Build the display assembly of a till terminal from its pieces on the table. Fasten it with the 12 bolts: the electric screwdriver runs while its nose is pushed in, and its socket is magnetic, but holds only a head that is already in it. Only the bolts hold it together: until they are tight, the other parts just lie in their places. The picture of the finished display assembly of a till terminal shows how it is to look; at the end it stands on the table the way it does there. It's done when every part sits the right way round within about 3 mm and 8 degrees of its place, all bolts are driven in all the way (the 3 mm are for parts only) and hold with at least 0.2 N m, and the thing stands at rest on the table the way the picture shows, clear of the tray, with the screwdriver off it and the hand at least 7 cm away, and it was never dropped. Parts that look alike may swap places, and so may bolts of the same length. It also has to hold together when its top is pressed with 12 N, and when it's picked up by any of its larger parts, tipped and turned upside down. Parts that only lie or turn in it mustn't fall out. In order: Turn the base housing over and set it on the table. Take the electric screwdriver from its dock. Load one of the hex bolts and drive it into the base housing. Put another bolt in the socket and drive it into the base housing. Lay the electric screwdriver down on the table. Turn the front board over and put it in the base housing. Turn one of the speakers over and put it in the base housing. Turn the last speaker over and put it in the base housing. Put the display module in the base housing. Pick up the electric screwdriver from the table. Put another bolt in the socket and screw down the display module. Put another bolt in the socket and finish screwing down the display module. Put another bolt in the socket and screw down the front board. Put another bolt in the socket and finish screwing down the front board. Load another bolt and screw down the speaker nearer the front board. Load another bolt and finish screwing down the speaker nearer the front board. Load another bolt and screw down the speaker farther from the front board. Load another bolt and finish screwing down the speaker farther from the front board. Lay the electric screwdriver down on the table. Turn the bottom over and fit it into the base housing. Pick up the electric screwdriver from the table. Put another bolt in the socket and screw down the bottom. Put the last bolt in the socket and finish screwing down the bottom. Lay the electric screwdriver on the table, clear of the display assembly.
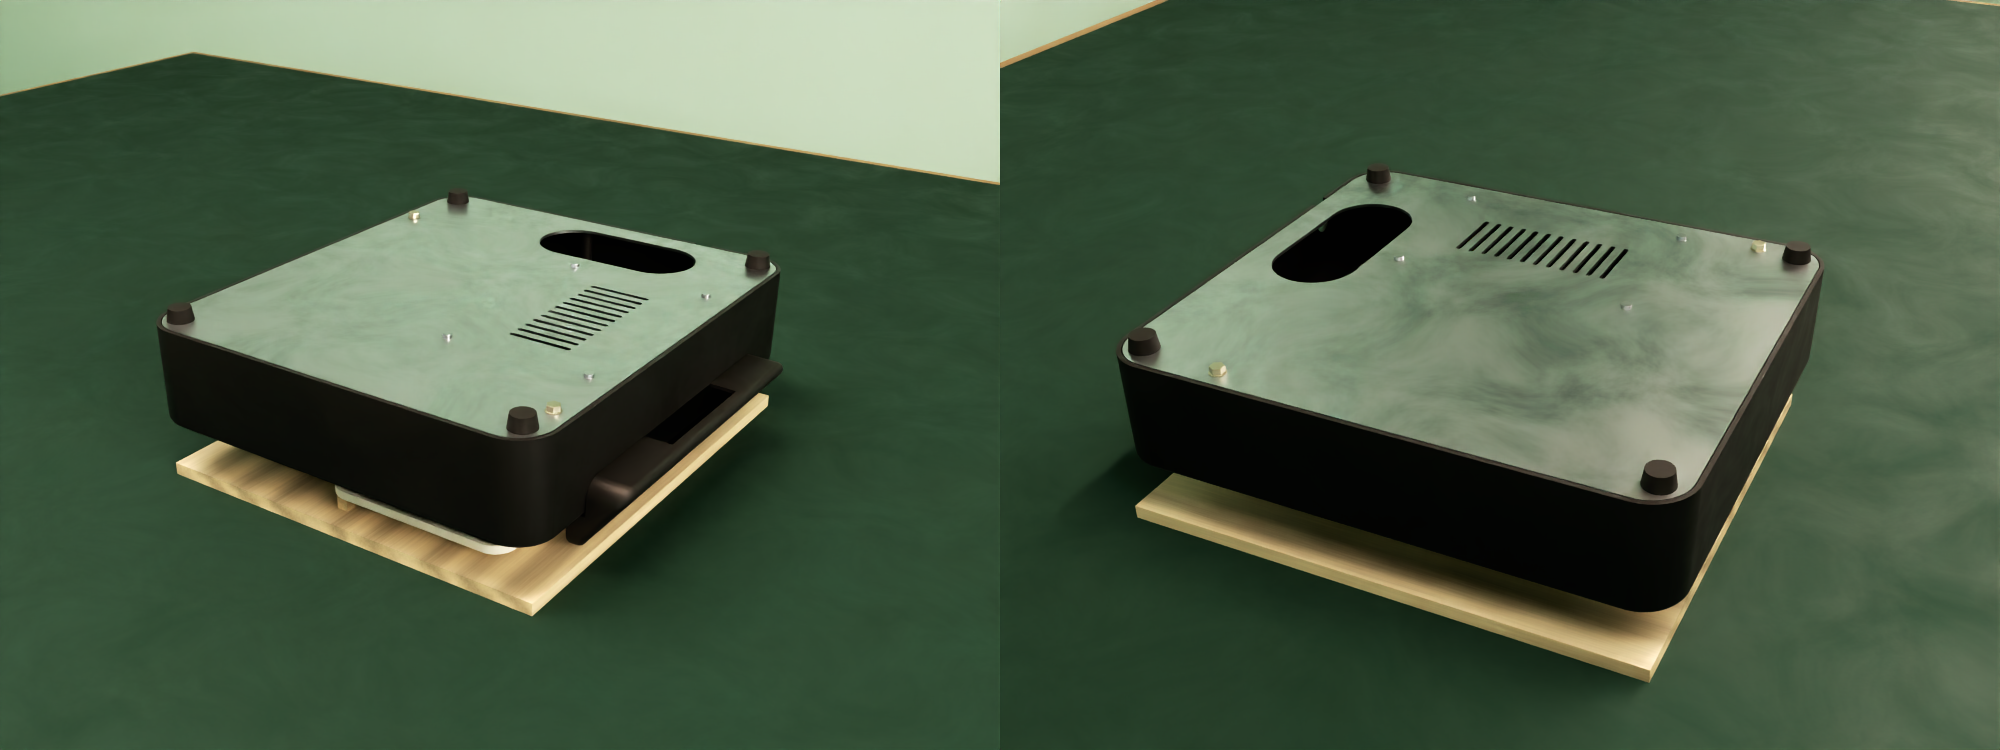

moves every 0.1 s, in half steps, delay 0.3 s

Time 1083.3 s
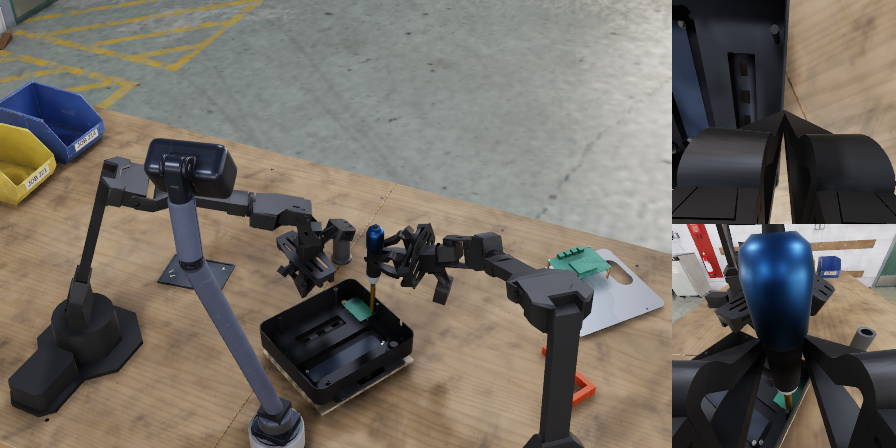C540 R512774557411527536537498593029 L478804558496600497436500577000

hold
hold
hold
hold
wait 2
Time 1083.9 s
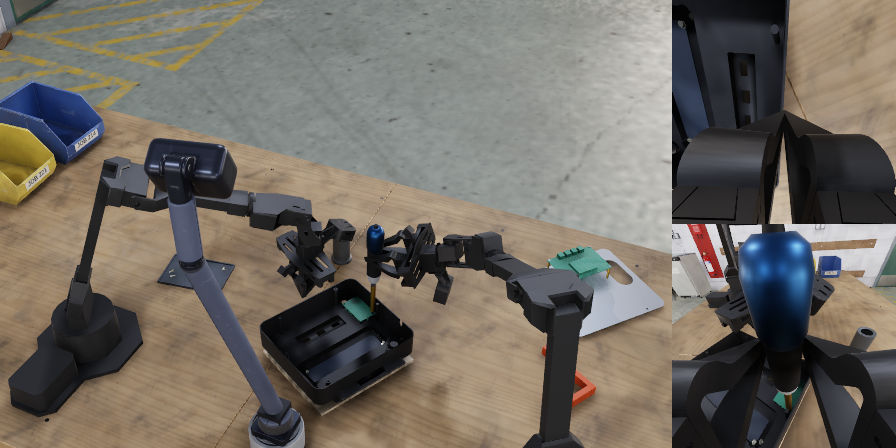C540 R512774557410527535536499593029 L478804558496600497436500577000

hold
R503478508
hold
R505476511
hold
R505478511
R501476508
R494472503
R490468503
hold
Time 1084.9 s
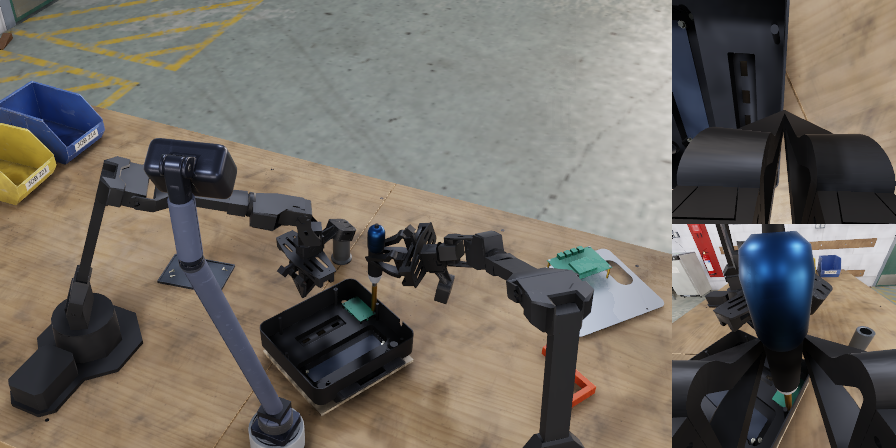C540 R513774558411528535536499593029 L478804558496600497436500577000

R492468501
R498470500
R500472500
hold
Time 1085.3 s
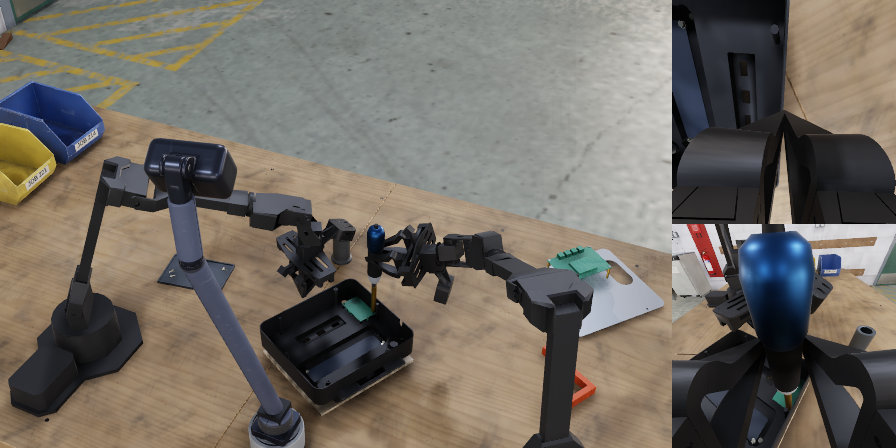C540 R512774558411528535536499593029 L478804558496600497436500577000

hold
hold
hold
hold
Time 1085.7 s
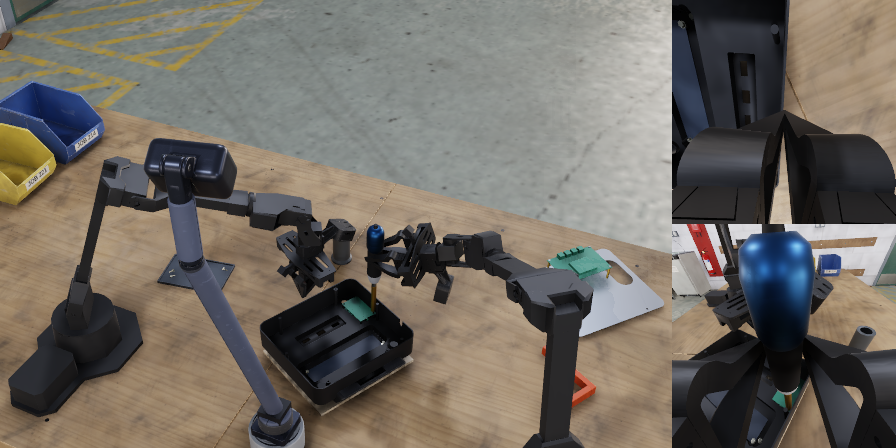C540 R512774558411528535536498593029 L478804558496600497436500577000

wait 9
R500474498
hold
R500476498
hold
R502476500
hold
R504480504
R505482507
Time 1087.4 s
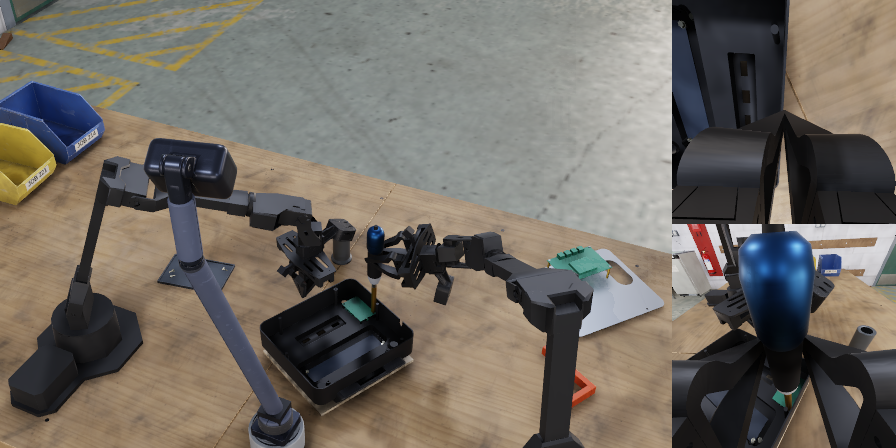C540 R512775558411528535536498593029 L478804558496600497436500577000

hold
R501480506
R496472504
R490466501
R490464501
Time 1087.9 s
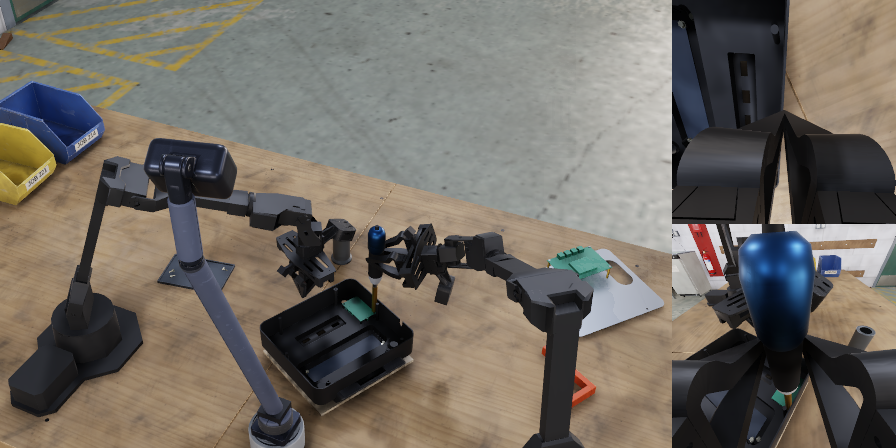C540 R513775558411528535536498593029 L478804558496600497436500577000

R492464501
R501470508
R505476511
R507476513
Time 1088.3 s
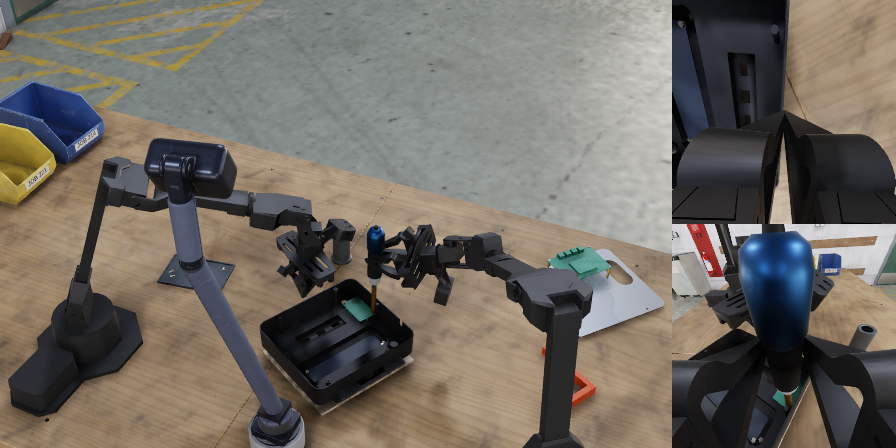C540 R512775558411528535536499593029 L478804558496600497436500577000

R503476508
R496468500
R493464493
hold
R495464493
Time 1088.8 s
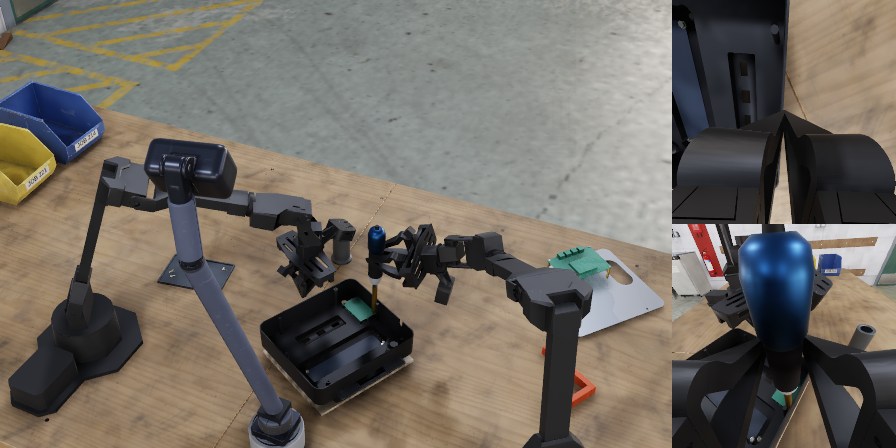C540 R513775558411528535536499593029 L478804558496600497436500577000

R499470494
R503472494
R503474494
hold
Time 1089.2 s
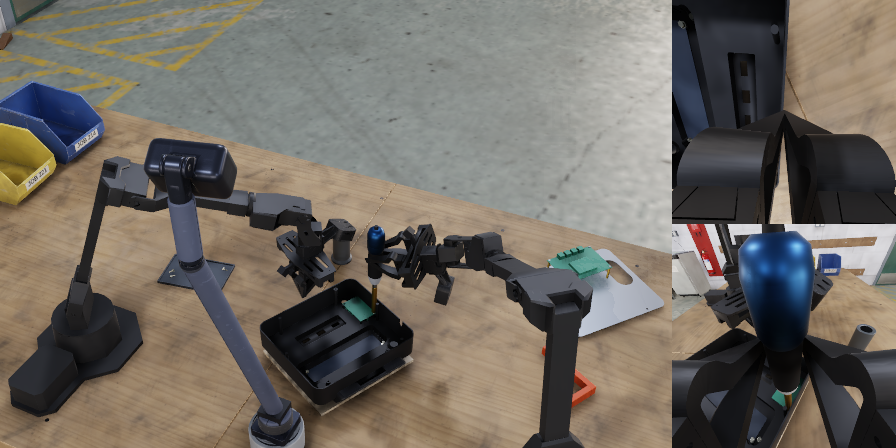C540 R512775558411528535537499593029 L478804558496600497436500577000

hold
hold
hold
hold
hold
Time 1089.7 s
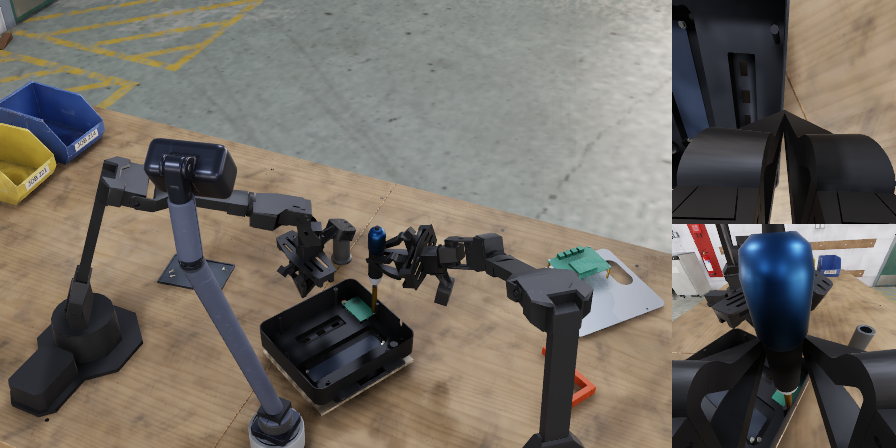C540 R513775558411527536536498593029 L478804558496600497436500577000

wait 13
R498476496
R498478496
R498480496
R500484496
R501488494
R501490494
R501492494
R501494494
R499494494
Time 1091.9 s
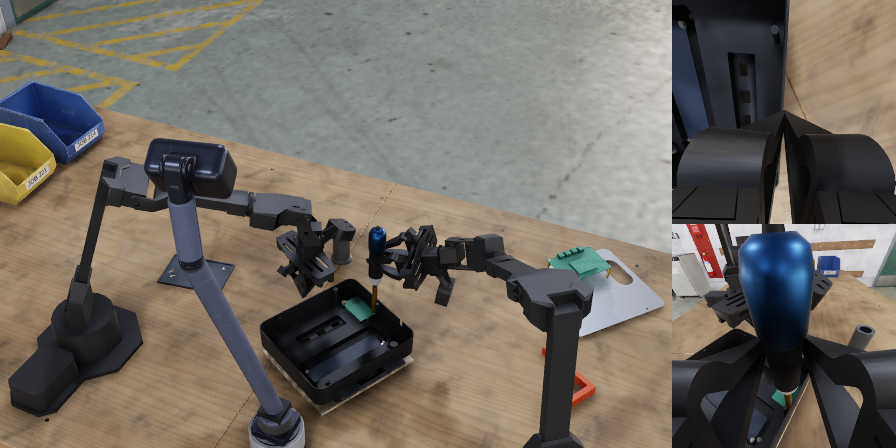C540 R513775558411527536537498593029 L478804558496600497436500577000

hold
R497494494
R497496494
R499498494
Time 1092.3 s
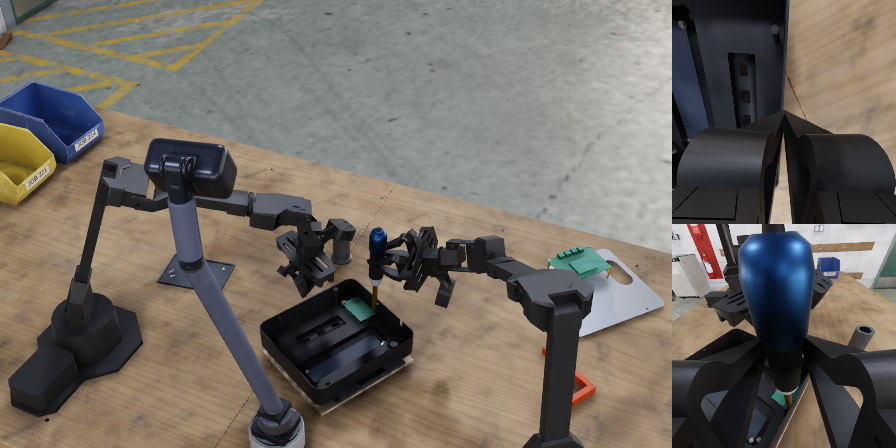C540 R513776557410526536537498593029 L478804558496600497436500577000

R499498494
R499500494
hold
R501502494
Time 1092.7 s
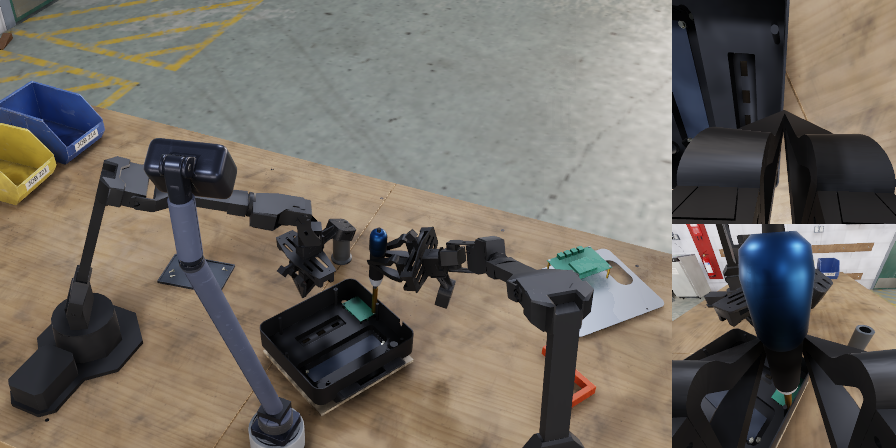C540 R513776557410526536537497593029 L478804558496600497436500577000

R501504494
hold
R501506494
R501508494
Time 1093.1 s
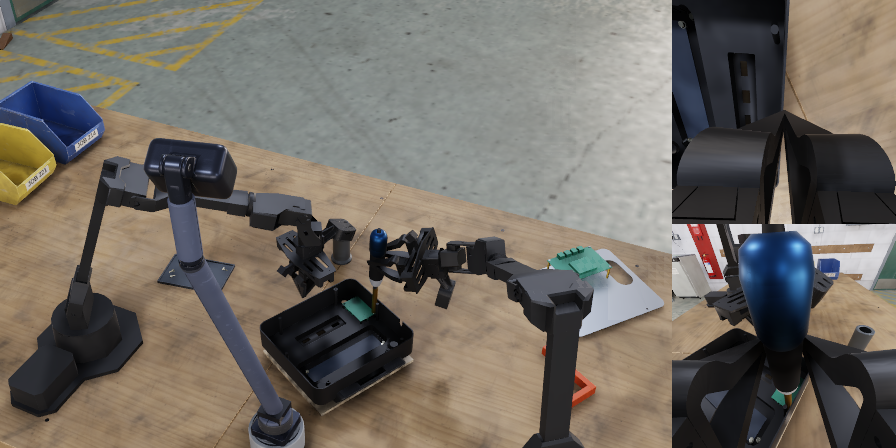C540 R513776557410525536537497593029 L478804558496600497436500577000

R501510494
R498512496498500498500
R498512498
R496512500496498496500
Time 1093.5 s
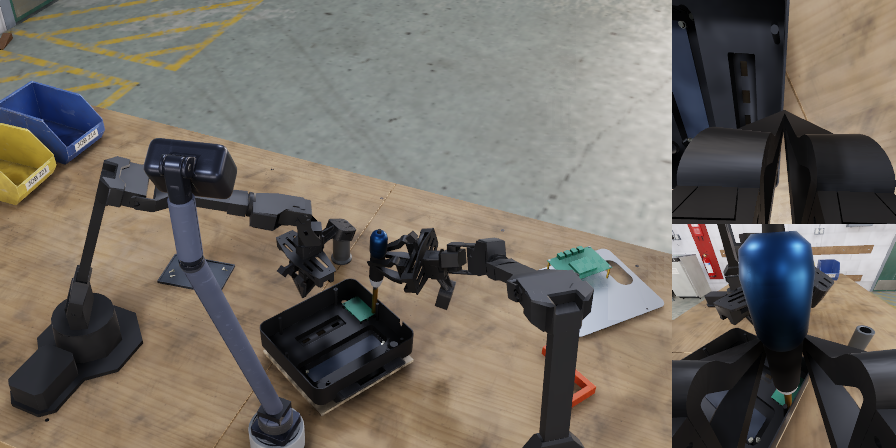C540 R513776557410525537537496593029 L478804558496600497436500577000

R496512502
R496512504494498495500
R496512504
R496512502494500495500
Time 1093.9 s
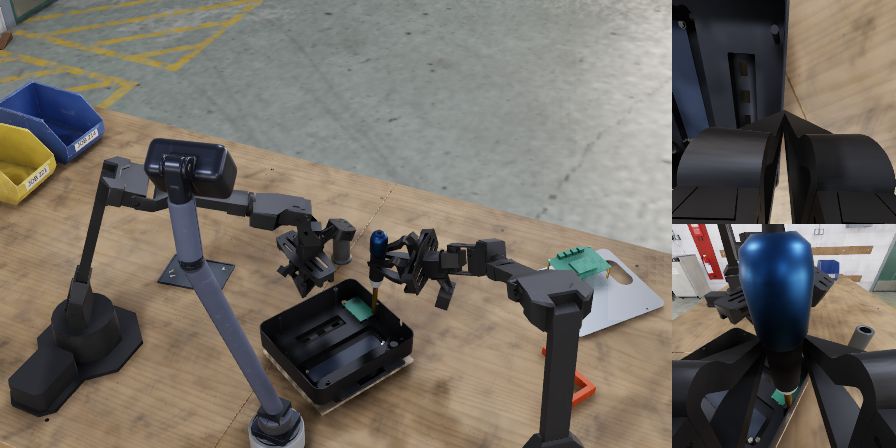C540 R513776557410525537537496593029 L478804558496600497436500577000

R496512502
R496512502
R496514502494500495500
hold
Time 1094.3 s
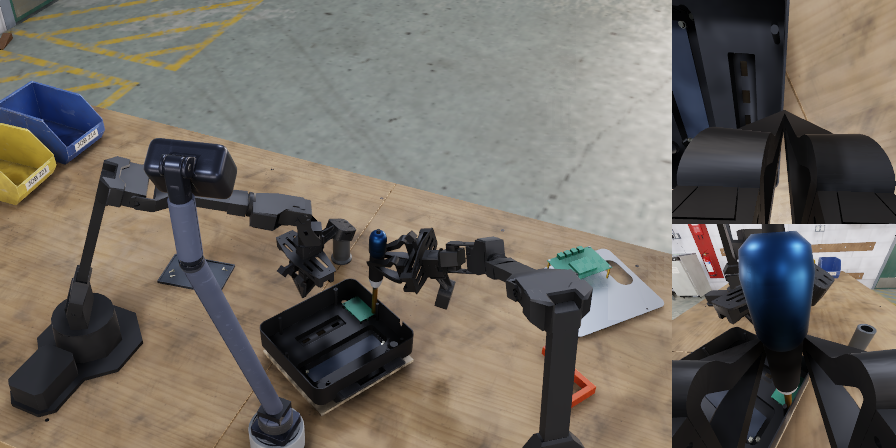C540 R513777557410526536537497593029 L478804558496600497436500577000

hold
R496514500496498496500
R496516500
R496516500496498496500
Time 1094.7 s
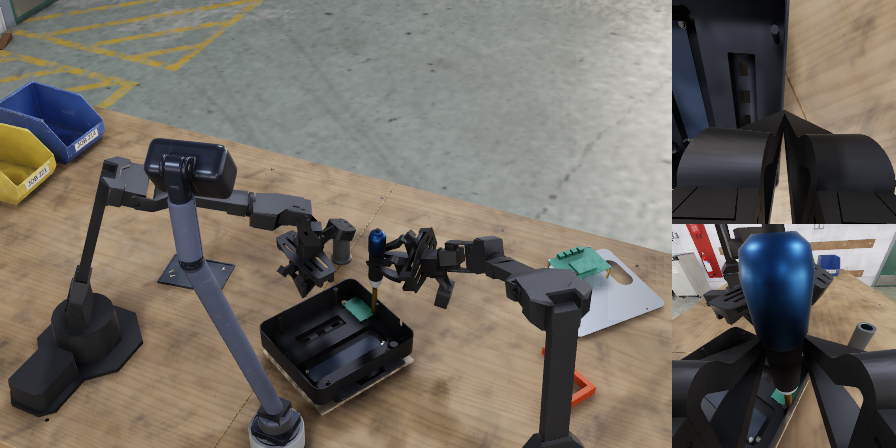C540 R513777558411527536537498593029 L478804558496600497436500577000

L506488503
L506500503501498494500
L506510503
L504514504
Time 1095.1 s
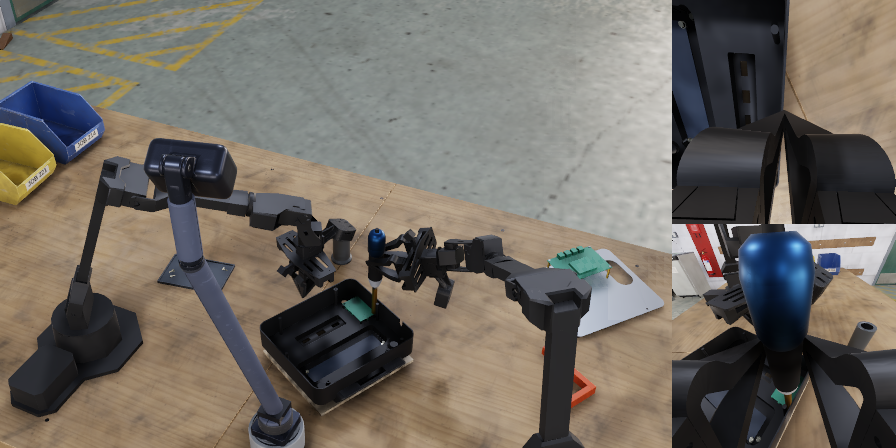C540 R513777558411528536537499593029 L478804558496600497436500577000

L502512504498498498500
L500510504
R498514498 L500508502500498500500
hold
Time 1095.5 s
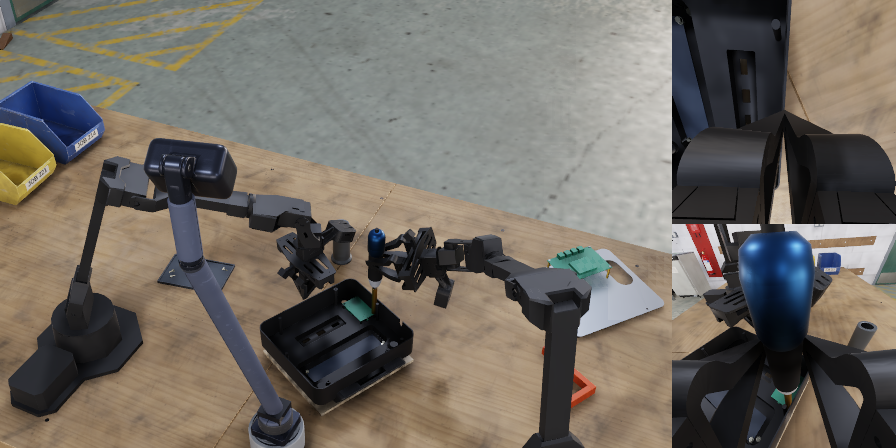C540 R513777558411528536537499593029 L478805558498600498436501576000

hold
hold
hold
hold
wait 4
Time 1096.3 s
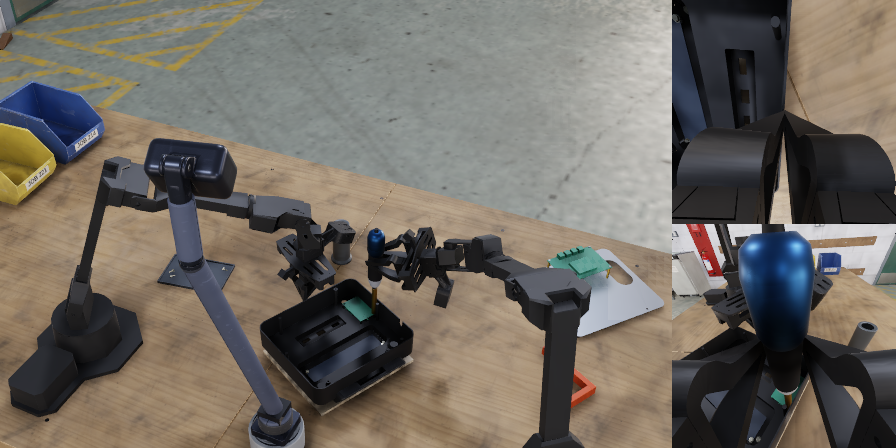C540 R512777558411528535537499593029 L478806558498600497435501576000

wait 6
L498508502
hold
hold
hold
hold
hold
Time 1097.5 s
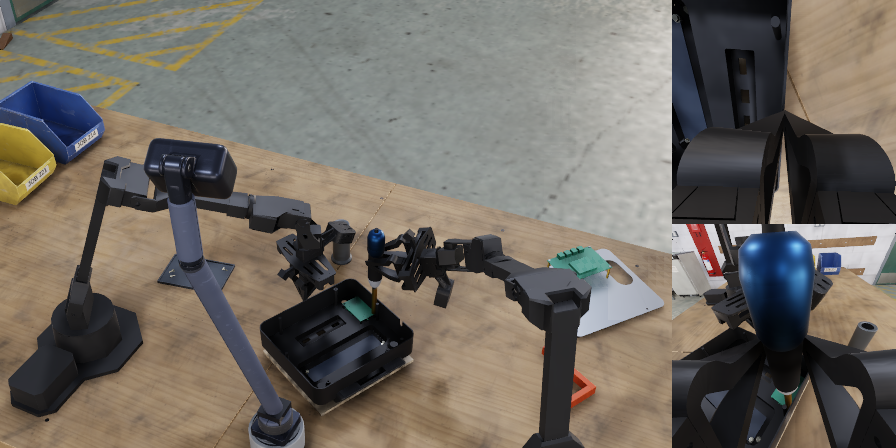C540 R512777558411528535537499593029 L478806558498600497435501576000

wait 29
R498508498 L500508502
R496490504500500498500 L502506500500500500500
R493468507504500500500 L504504500
R493442505510500503500
R494422501516498506500
R492416499
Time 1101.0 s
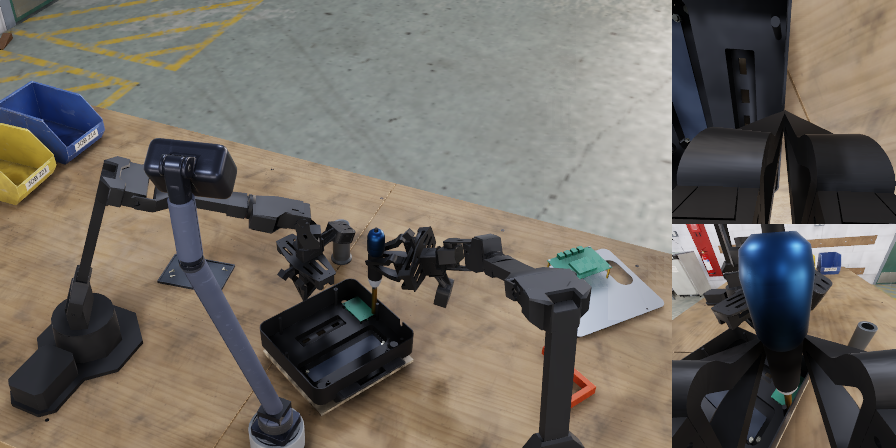C540 R512777558411528535537500593029 L478806558499600497435501576000

R494412497
R494412495514496505500
R497424492506494503500 L504494500500500498500
R497422492 L508462501501500494500
